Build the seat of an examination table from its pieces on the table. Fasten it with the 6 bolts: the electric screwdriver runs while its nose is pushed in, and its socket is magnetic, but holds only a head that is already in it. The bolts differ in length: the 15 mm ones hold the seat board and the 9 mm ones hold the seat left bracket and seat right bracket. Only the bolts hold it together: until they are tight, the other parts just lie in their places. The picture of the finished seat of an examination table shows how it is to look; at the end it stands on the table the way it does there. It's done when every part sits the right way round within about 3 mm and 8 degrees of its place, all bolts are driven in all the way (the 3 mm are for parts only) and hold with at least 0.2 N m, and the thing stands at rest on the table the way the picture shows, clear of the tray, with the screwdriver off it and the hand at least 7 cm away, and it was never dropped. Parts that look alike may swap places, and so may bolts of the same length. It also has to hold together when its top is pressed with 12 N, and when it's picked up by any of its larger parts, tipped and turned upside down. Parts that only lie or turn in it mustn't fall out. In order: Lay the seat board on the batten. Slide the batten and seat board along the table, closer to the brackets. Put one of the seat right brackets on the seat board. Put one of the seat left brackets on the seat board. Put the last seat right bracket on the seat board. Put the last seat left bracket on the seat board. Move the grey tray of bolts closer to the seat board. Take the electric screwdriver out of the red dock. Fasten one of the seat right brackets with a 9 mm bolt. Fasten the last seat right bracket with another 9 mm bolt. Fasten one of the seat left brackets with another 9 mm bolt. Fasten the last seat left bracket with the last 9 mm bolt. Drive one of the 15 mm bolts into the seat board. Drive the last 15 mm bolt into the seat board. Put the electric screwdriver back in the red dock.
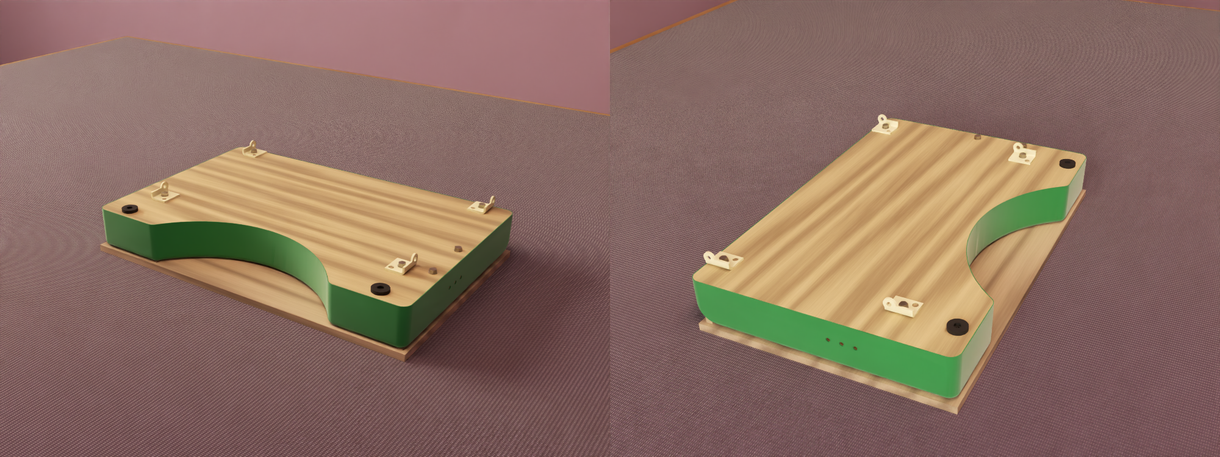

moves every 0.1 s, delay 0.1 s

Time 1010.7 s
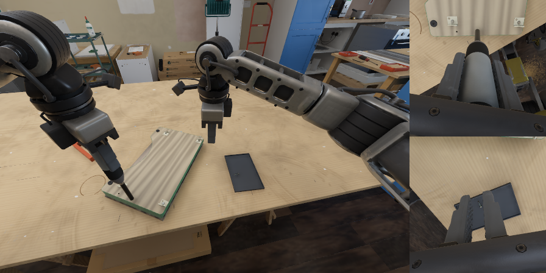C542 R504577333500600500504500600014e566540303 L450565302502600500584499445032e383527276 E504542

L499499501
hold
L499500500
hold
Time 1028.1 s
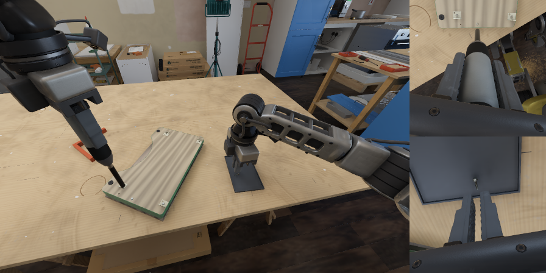C542 R524605328500600500522500403009e586559292 L450549301501600501584500445032e386519278 E504542

R500515501500503500500
R500512501
R500509500500501500500
R499507500
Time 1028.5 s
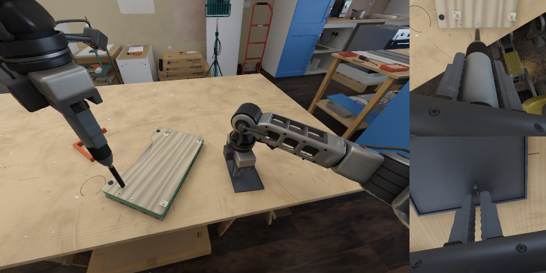C542 R524610328500600500519500402009e585561291 L450549301501600501584500445032e386519278 E504542

R499506500
R500506500
R501505500
hold
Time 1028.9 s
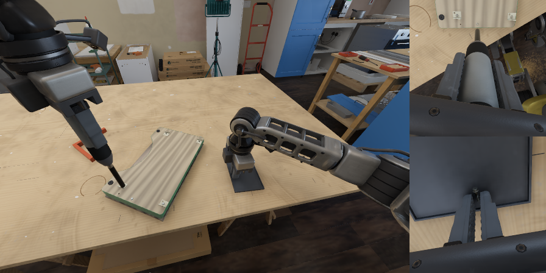C542 R524613328500600500518500402009e585562290 L450549301501600501584500445032e386519278 E504542

hold
R501502500500500500492
hold
hold
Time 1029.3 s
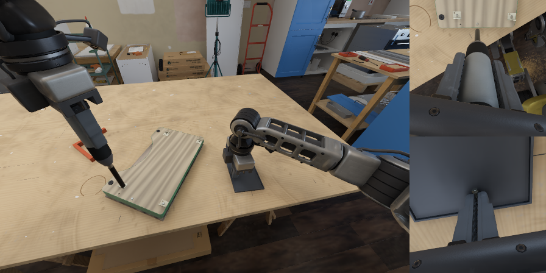C542 R524614328500600500518500402002e585562290 L450549301501600501584500445032e386519278 E504542

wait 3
R500500500
R500495499
R500488499
R500480500
R500478500
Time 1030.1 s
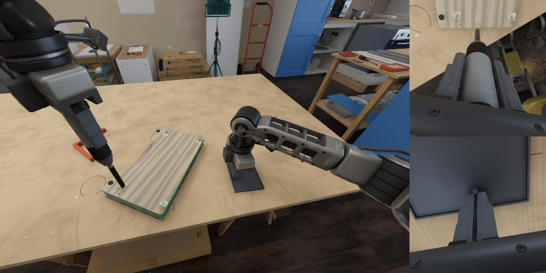C542 R524611328500600500518500402002e585561291 L450549301501600501584500446032e386519278 E504542

R500481500
R500486500
R500493499
hold
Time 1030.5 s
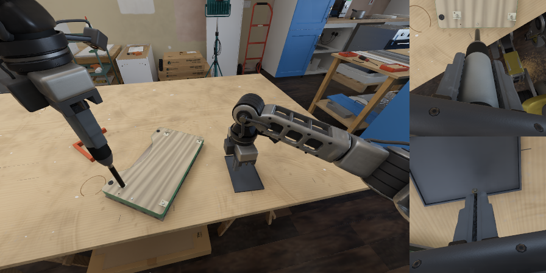C542 R524603328500600500518500402002e586558292 L450549301501600501584500445032e386519278 E504542

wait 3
R499499500
R498494500501497501500 L503495502
R496488501503493503500 L506490505e506490505
R494488502506485507500 L514490512e512484510
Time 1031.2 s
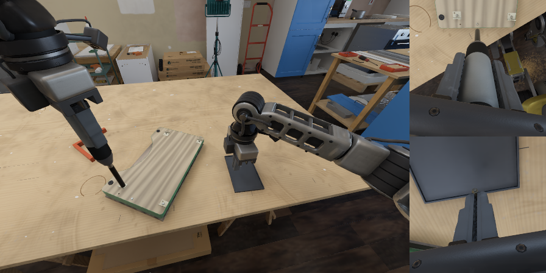C542 R524602328500600500520500402002e586558292 L450548302501600501584500445032e386518278 E504542

R490491501509478510500 L523493520
R489495502512474511500 L531496527e527482522
R489496503514473511500 L535496530
R489496502515473510500 L535495531e534486523
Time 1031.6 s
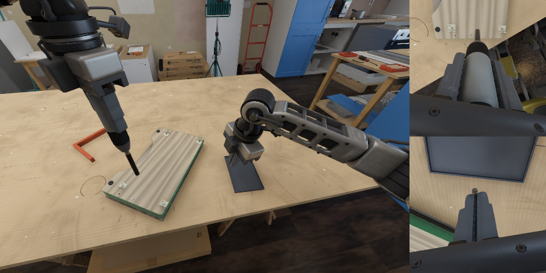C542 R520598329485598511547516413002e591558290 L459545310501600500584500445032e394512285 E504542

R488496502517473509500 L536495532
R488496502519474508500 L536495532
R489497501519475508500 L536495531
R489497501521476507500 L533496528
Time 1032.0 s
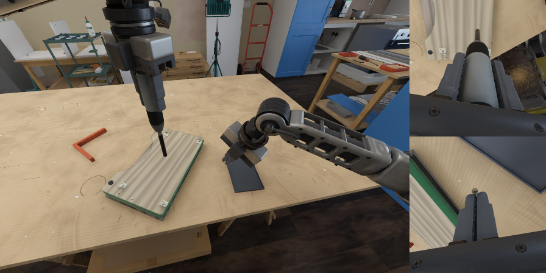C542 R515596330465590524572543445002e598560284 L474543324500600500584500445032e410507296 E504542

R489497502522477506500 L529497526
R489496502523478504500 L523497520
R489496502525479503500 L516497514
R488496501526480503500 L508498508
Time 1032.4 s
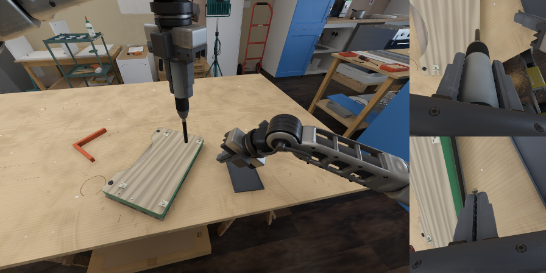C542 R510595330446577535579560489002e603562278 L487542335500600500584500446032e425506302 E504542

R489496501526481503500e509502488 L503499503
R489495501527483502500
R490495501528484501500
R490495501529486501500
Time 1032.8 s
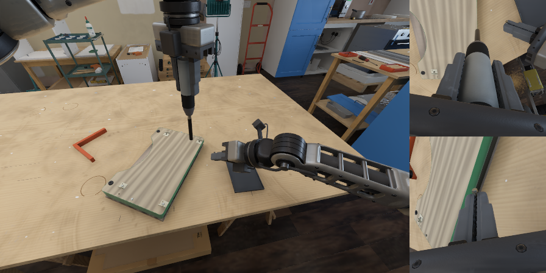C542 R505593331432558545573559535002e607564273 L489542337501600501584500445032e428506302 E504542

R490495502530488501500
R489494502531489500500
R488494501531490499500e493521489
R486493503531492499500e486529487
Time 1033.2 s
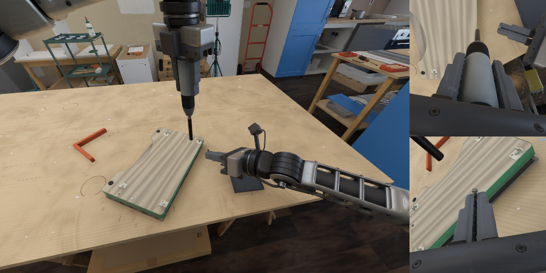C542 R500591331422535551562535570002e607569269 L489542337501600501584500445032e428506302 E504542

R483493506530494499500
R483494508522497499500e480522496
R485496508511499500500
R491498505
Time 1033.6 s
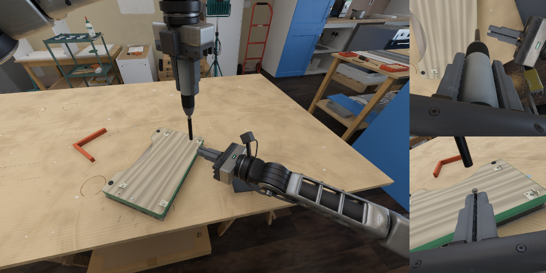C542 R494588334417514554554502584002e600579266 L489542337501600501584500445032e428506302 E504542

R496500502
R500500500500500500500
R500500500
hold
hold
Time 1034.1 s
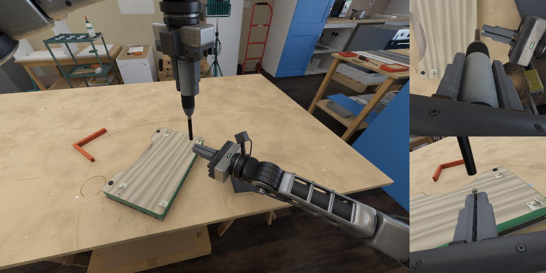C542 R491587335417512554554500584002e598581266 L489542337501600501584500445032e428506302 E504542

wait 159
L502500498
L505502496
L507504495
L506504495
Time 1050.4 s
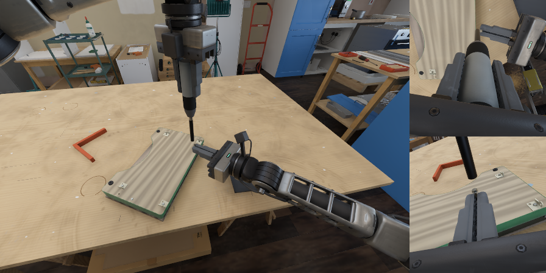C542 R491587335417512554554500584002e597581266 L490543336501600501584500445032e428506303 E504542

L503504497
L501504498
L500503499
L500501500
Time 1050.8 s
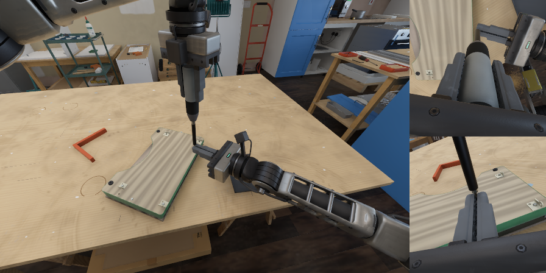C542 R491587335417512554554500584002e597581266 L492545335501600501584500445032e428507303 E504542

hold
hold
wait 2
L500499500500506500500
L500499499500514500500
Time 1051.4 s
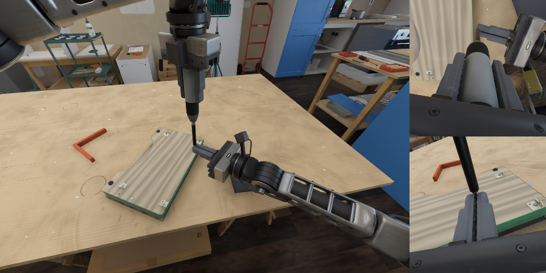C542 R491588335417512554554500584002e597581266 L491546335501600501584500445032e428507303 E504542

L500500499500518500500
L500500499500519500500
L500501500500520500500
L500500500500520500500
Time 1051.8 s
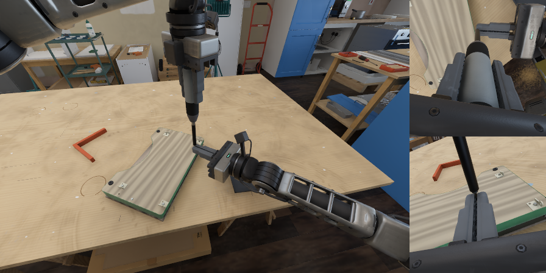C542 R491588335417512554554500584002e597581266 L492546335501600501566500424032e428508303 E504542

L500500500500519500500
L500500499500519500500
L500500499500519500500
L500500499500519500500
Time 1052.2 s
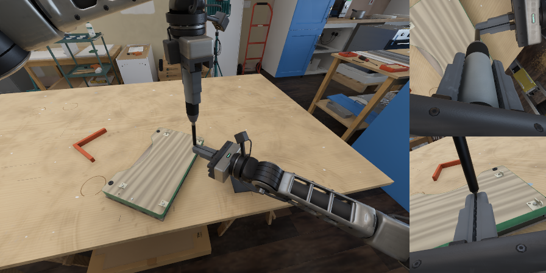C542 R491588335417512554554500584001e597581266 L492546335501600501544500410032e428509304 E504542

L500500500500519500500
L501500500500520500500
L501500499500520500500
L500499499500519500500
